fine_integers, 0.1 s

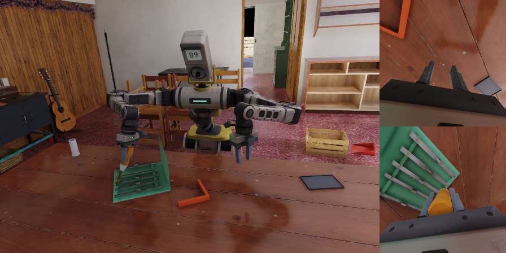R 525 -245 905, 25 -11 -96, 96 -6 26, 33. L 448 257 910, 0 1 -100, -69 72 1, 40. Base. Camera 1347 304 1417, -89 -27 -37, -26 96 -6
52475,-24531,90495,21120,19556,1625,3252,44780,25697,90967,11698,-29143,-116,4013,0,0,0

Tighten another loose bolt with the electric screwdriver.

52452,-24611,90798,21191,19770,1662,2256,44764,25703,90975,11698,-29146,-111,4013,0,0,0
